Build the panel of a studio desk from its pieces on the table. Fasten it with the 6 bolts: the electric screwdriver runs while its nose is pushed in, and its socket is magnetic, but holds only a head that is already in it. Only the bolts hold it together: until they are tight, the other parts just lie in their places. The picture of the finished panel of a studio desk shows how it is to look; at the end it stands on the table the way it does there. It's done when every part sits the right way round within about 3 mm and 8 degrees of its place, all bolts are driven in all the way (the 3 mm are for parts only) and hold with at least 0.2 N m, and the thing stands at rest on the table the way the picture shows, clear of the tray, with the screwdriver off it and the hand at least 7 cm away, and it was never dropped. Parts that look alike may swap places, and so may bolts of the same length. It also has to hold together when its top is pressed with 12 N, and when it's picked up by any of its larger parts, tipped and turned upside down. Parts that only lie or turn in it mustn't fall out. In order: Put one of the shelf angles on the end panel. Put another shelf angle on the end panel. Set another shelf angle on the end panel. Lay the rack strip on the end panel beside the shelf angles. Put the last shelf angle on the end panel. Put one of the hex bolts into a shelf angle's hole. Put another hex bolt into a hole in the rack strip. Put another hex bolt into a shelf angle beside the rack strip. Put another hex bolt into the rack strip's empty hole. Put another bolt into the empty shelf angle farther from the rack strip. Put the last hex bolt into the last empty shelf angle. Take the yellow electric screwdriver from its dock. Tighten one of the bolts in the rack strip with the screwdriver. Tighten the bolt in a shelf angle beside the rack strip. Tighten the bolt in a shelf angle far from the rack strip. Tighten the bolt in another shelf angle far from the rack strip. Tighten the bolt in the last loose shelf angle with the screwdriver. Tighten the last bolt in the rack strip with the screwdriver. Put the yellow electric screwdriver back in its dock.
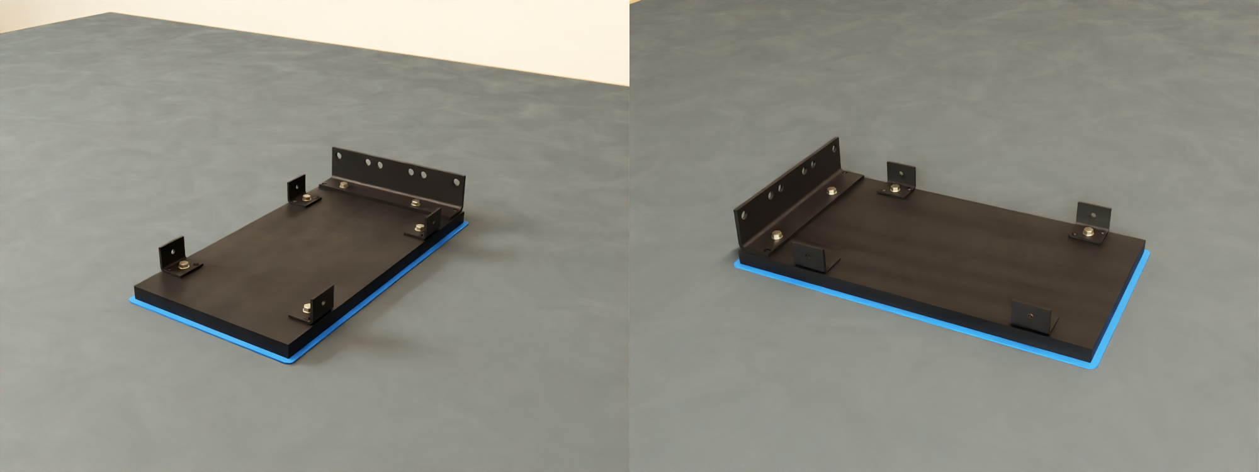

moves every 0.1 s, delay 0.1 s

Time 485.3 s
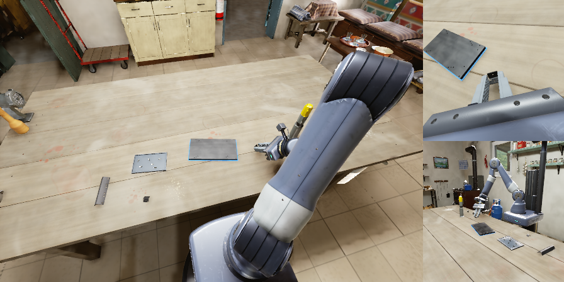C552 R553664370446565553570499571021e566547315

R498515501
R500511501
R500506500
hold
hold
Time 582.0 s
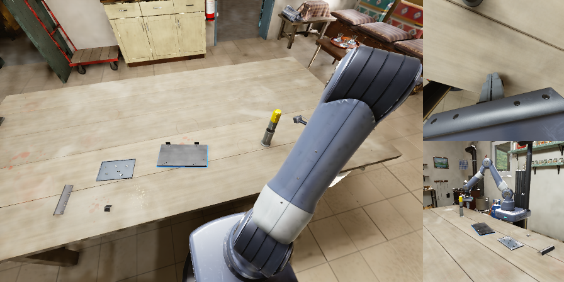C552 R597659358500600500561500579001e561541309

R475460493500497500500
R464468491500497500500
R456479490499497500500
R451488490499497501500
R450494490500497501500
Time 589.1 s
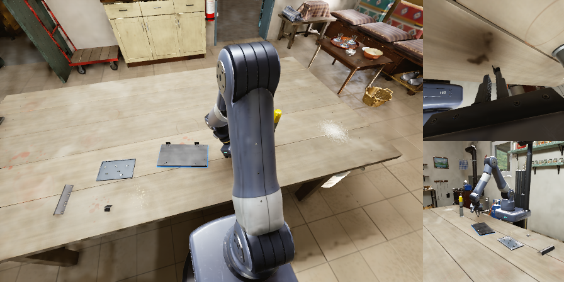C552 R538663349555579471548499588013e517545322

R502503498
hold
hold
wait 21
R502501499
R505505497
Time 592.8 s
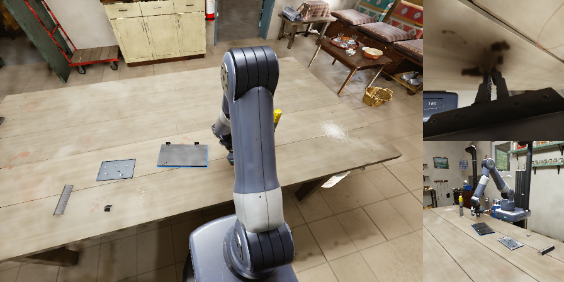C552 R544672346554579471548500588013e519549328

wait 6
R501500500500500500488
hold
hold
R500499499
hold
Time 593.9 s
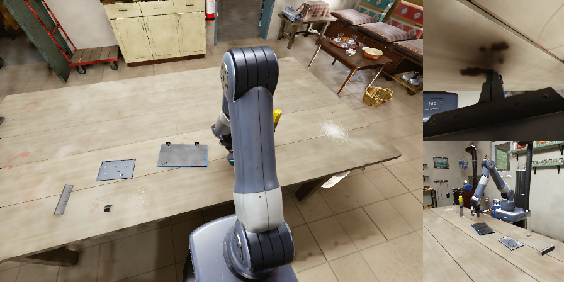C552 R544672346554579471548500588001e519549328

hold
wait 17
R501493499
R500485499
R495478499501499503500
R489475501501498506500
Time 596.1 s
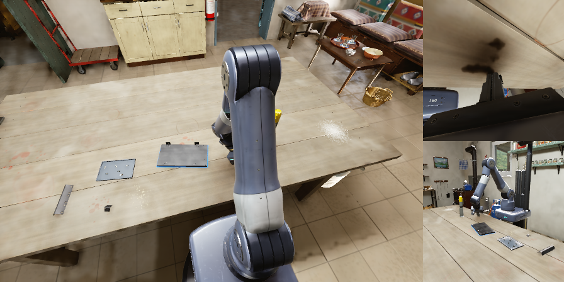C552 R544669345554579471548500588001e520547325

R482478502503497511500
R475485503504496516500
R471491502505494521500
R468495502507493525500
R469498502507494527500
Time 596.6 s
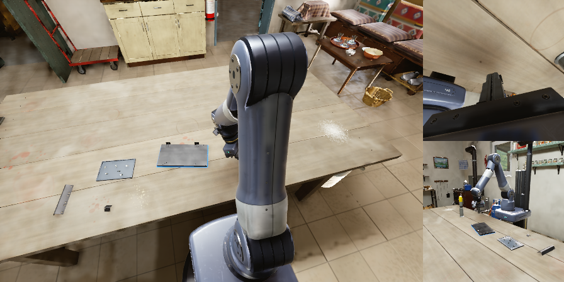C552 R532659347535592480540505591001e523537310

R469500503507494527500
R470500503507493526500
R472500502507493524500
R472499502507494524500
R474499502506494523500
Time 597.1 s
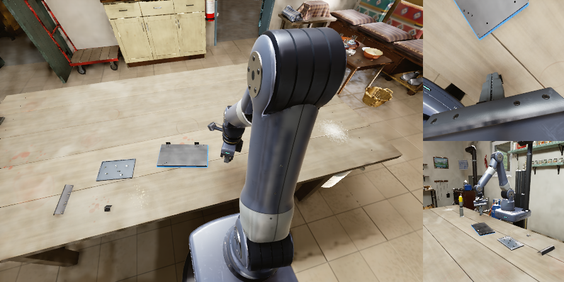C552 R515659348489599494524509597001e528532302

R473499502506494523500
R474498500505495522500
R474497500505495522500
R472498500506494523500
R473499501506494521500
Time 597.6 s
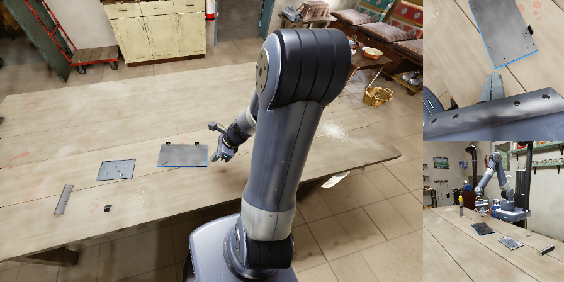C552 R500658348450587500510506599001e531534305

R474501501505495519500
R475504500504496517500
R477506500503497513500
R481511501502498509500
R486516501502499506500
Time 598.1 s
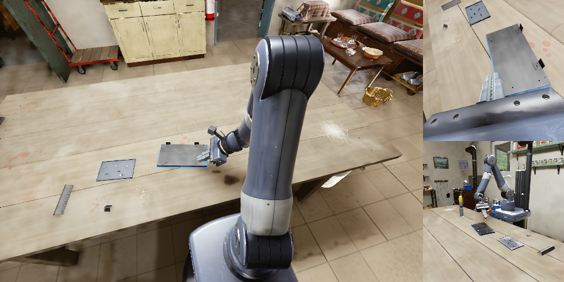C552 R486659349425566501501499600001e531541318

R493518501501499503500
R498516500
R501510499
R501503499
hold
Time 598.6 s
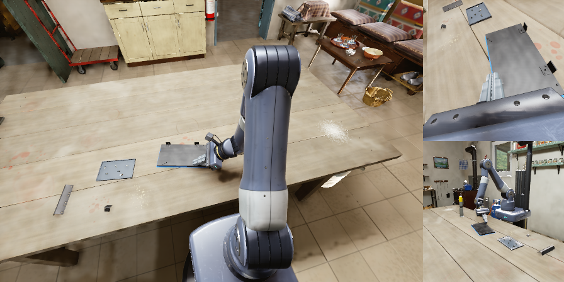C552 R482667349421561501499497600001e530549328

hold
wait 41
R500501499
hold
R501501499
hold
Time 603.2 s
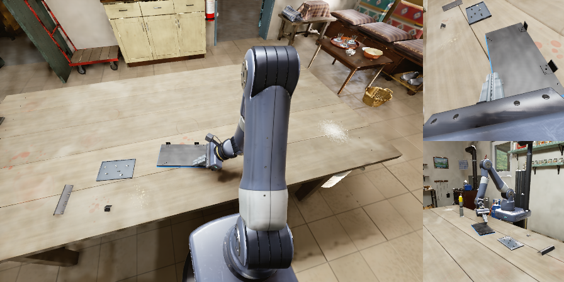C552 R482667349421562501499497600001e529549329

hold
R500500500
R500500499
hold
R501500499
hold
R501501500
hold
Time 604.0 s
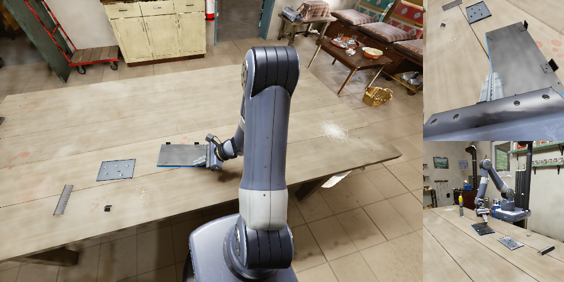C552 R483668349421562501499497600001e530549329

hold
hold
R500500499
R500501499
hold
R500501499
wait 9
R501500499
R501500499500500500514
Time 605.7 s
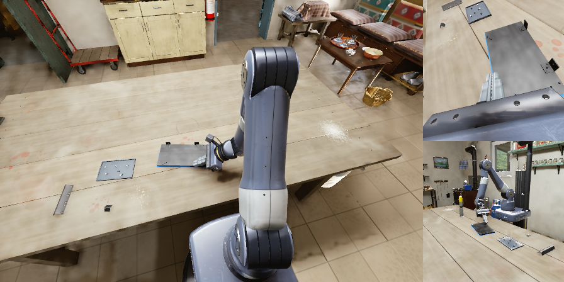C552 R483668349421561501500497600001e530550330

R501500499500500500509
hold
hold
R500498500
R500495500
R500492500
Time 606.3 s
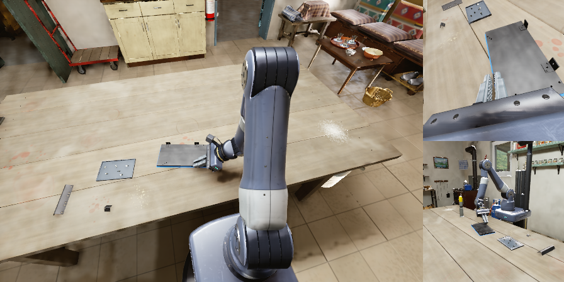C552 R483668349421561501500497600009e530550330

R501489499
R501488499
R500488500
R499491500
R500495499
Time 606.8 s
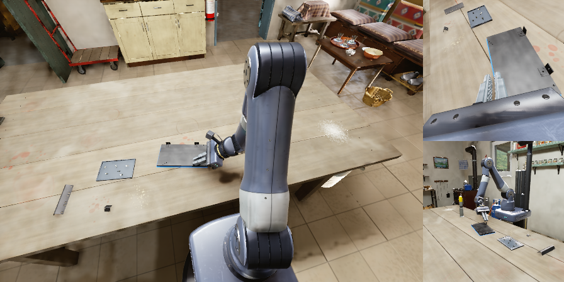C552 R483663349421561501500497600009e530545325

hold
hold
hold
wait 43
R496496498500499500500
R491493496501496500500
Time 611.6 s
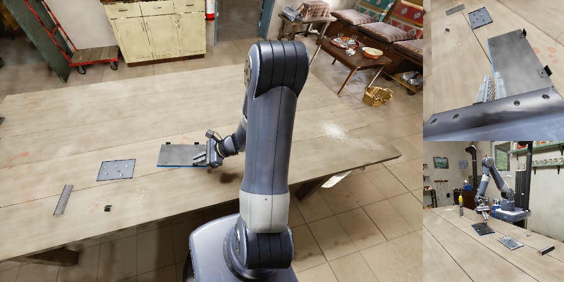C552 R483662349421561501500497600009e530545324

R486493493502493500500
R482496490503491500505
R480498489504489500500
R480499490505488500500
R481499491506487500500
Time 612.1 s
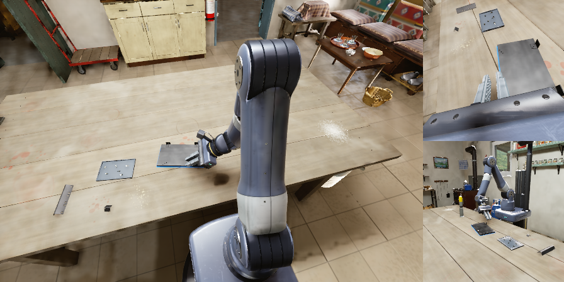C552 R476659346421562494488494599014e524543321

R482499491507486501500
R482499492507485501500
R482499492508485501500
R482499491509483501505
R484500491510482502500
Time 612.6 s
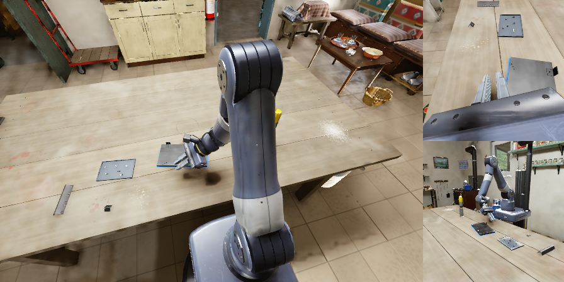C552 R464659340425563480460480589014e517544321

R483499491511480502500
R482498490512478502504
R482498490514476503500
R483498490515474504504
R482499490515473504500
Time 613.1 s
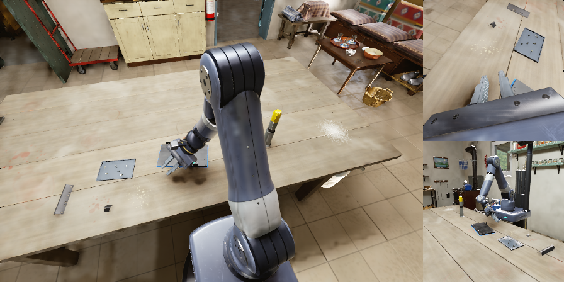C552 R454659335433566466431461560023e509545319

R482500491514473504504
R481500491514472505500
R481499490514472505503
R482499490515472505500
R483499491514473505504
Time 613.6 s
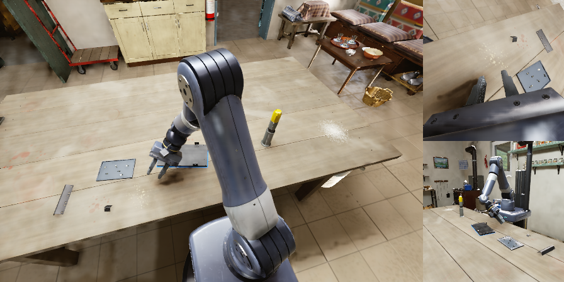C552 R444659330449572454417444504034e500546317

R483499491513472506500
R482499492513472506504
R482499493513472505500
R482499492513471505504
R483499492512471506500
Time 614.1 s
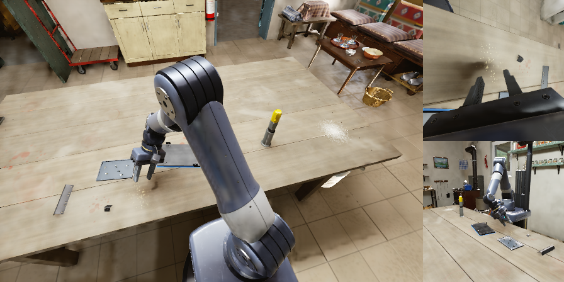C552 R435659326465580451433442453042e491548312

R483499493511472506504
R482499494512472505500
R481499493512471505504
R481499493511470505500
R481499493511470504505
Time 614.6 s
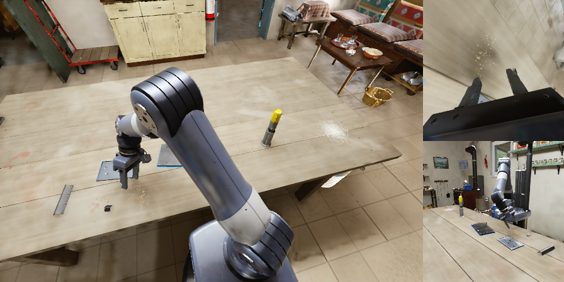C552 R423659322485589457482455413054e483551307

R480499493511471504500
R479499492510471504504
R480500492510471503500
R479499492511470503504
R479499493510471502500
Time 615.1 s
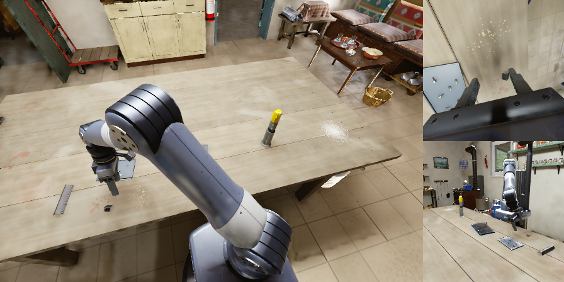C552 R412659318499596471537473411063e474555301

R478498494510471502505
R478498494510470501500
R478498493510471501505
R477498492510471500500
R477497491511470499504
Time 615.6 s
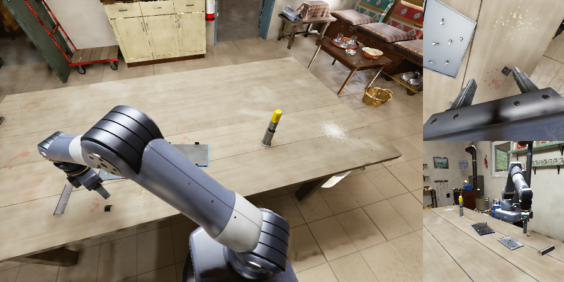C552 R400658314507599492581489442077e466560293

R477497492511472499500
R476497493510474499503
R475497493509476499500
R474497493508479499503
R475498493508482500500
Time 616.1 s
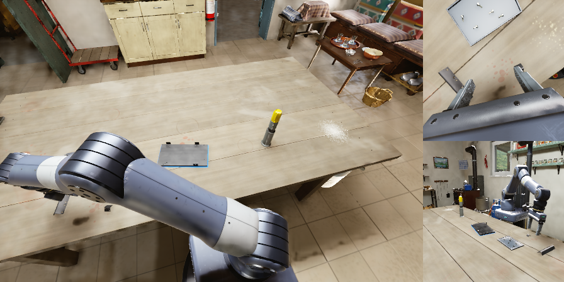C552 R386657310508599515599494489084e458566285

R474499493508484500500
R473499492507486501500
R473499492506488502503
R474498492505490504500
R475499493504492505500
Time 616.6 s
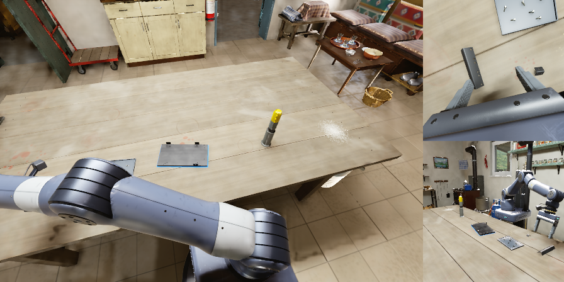C552 R371656306501596529598494517090e451576279

R477498492502495505500
R479498493501497504500
R488498496501498503500
R496499498
hold
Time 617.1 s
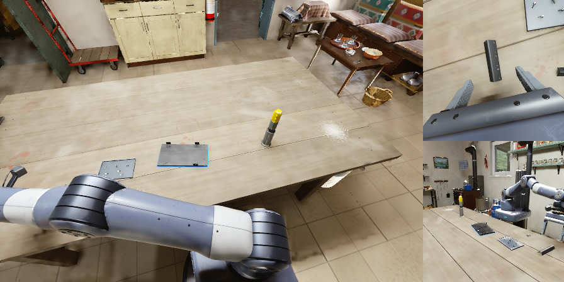C552 R360656302492594533597499526090e448584276

hold
hold
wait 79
R501500500502501500494
R500504499506501501500
R501509498512502502483
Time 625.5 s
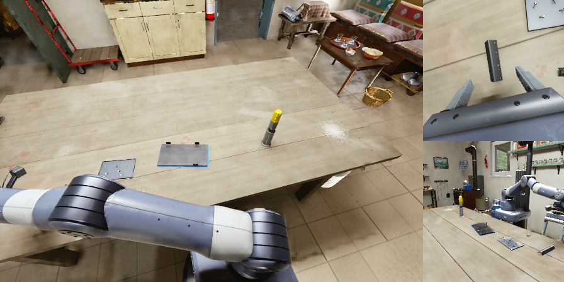C552 R359656302491594533597500526090e447584275

R502510499519504504500
R501508499524505505480
R501507500525505505500
R501507501524504505487
R501508503519503505500
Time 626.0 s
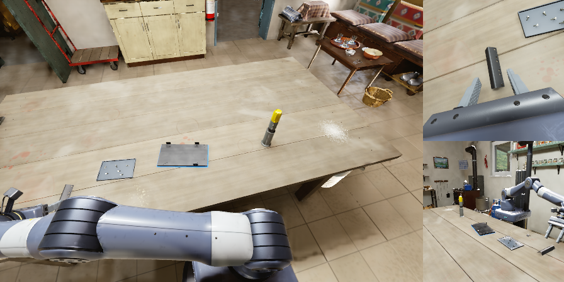C552 R359660302489578562598499519056e446588266

R501509505514503503500
R500509509
R500507509
R500502506
hold
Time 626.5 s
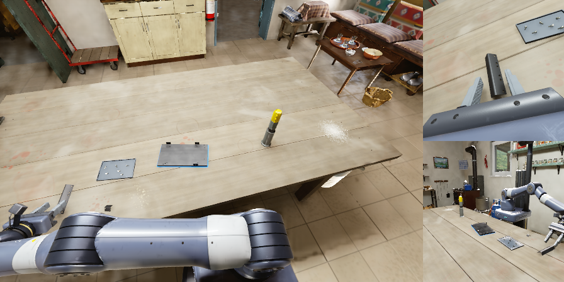C552 R359665305489559580599500514048e443597263

hold
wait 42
R502501503
R502504508
R501506511
R499506511
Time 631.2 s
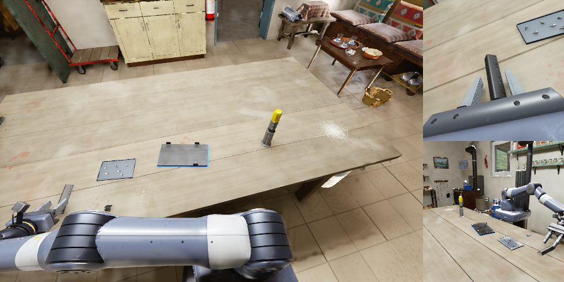C552 R359667307489559580599500514048e443597264

R499505509
R499504508
R499504507
R500503505
R500502503
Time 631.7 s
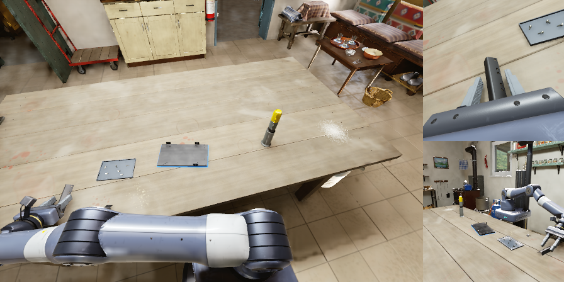C552 R358670312489559580599500514048e442601267

R500502501
hold
R501500500
hold
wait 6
R501499500500500500496
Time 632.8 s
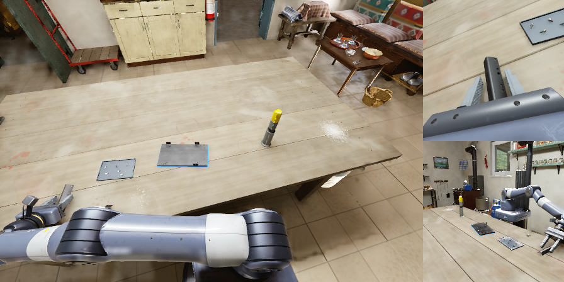C552 R358671313489559580599500514048e442602267

hold
R501500500500500501496
hold
R501499500500500500496
hold
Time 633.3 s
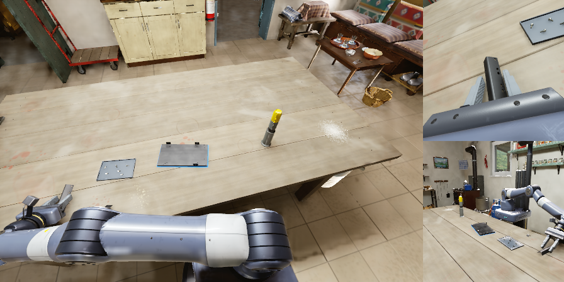C552 R358671313488559580599500514037e442602267

R501499500500500500496
hold
hold
R501499500500500500496
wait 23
R501497500
R502494501
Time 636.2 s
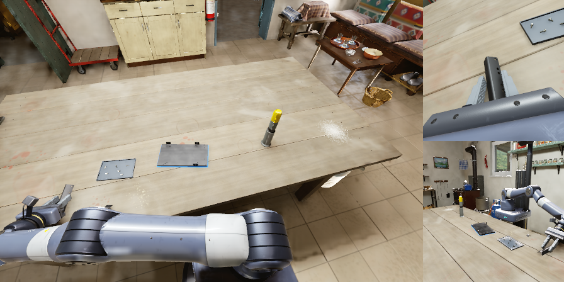C552 R358671313488559580599500514034e442602267

R504493501498499500500
R508494501495498500500
R514494502491497499500
R519493504486496497500
R525491506481495496500
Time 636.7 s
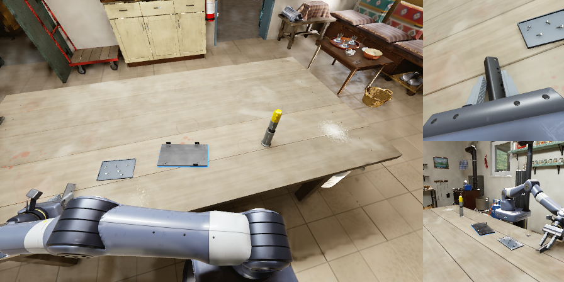C552 R362669314486567573598500518034e444592269

R530489506477494495500
R534488506475493494500
R535488507475492493500
R536489507475492492500
R536491506475492491500
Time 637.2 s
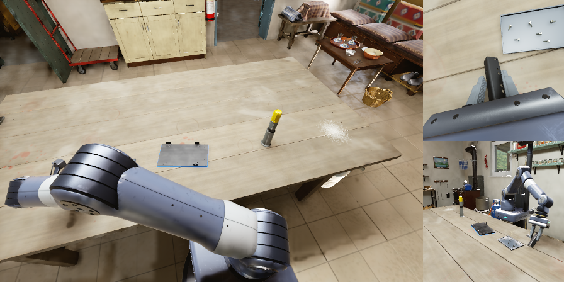C552 R379663317488592536595500531034e456568281

R535492506474492490500
R534493505474492489500
R533494504475492489500
R535495504476492488500
R536497504476492487500
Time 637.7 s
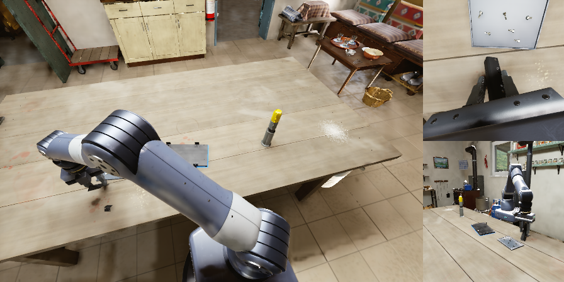C552 R397660320505599490589500545034e464563295

R534498504477492487500
R531499503479493488500
R528500502482494489500
R521501501487495491500
R514501500492496494500
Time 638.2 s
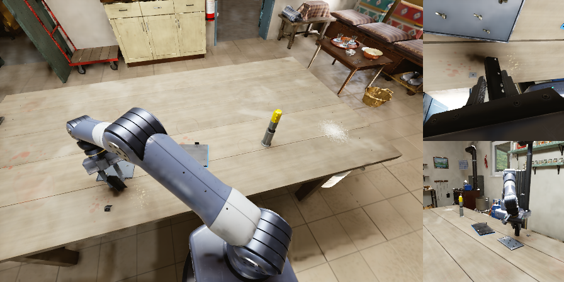C552 R413659322529585456583500556034e463572308

R509501500495498496500
R504500500
R502501500
hold
R501500500
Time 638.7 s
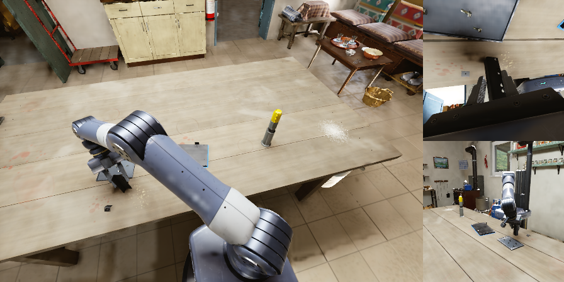C552 R416660322534581452581500558034e462577311

hold
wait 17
R501499499500500500515
R501499499500499500511
hold
hold
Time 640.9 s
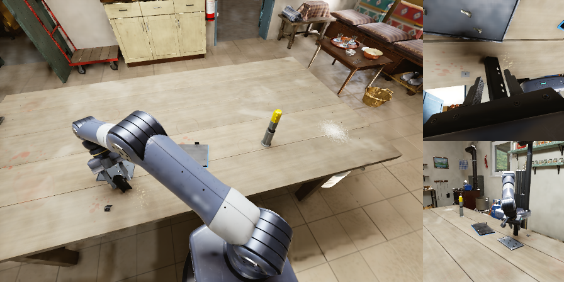C552 R416660322535581452581500558045e462577311

R501499500
R500496501
R499493503
R498490504
R498488505
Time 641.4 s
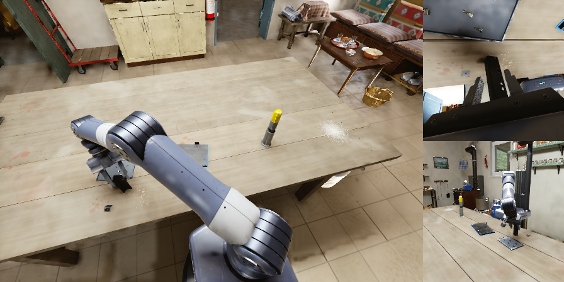C552 R416659323535581452581500559045e462577311

R497488505
R498489504
R498491503
R499494502
R500497500
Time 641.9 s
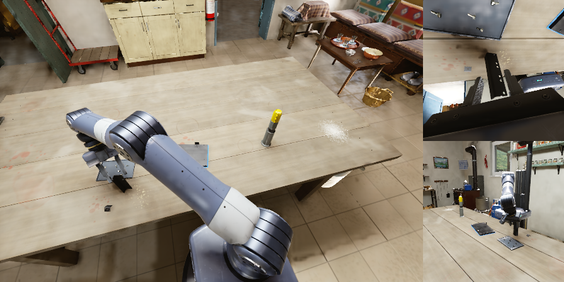C552 R414653325535581452581500559045e462578312

hold
hold
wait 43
R500497501500501501500
R499491505501501502500
R497484511502502503500
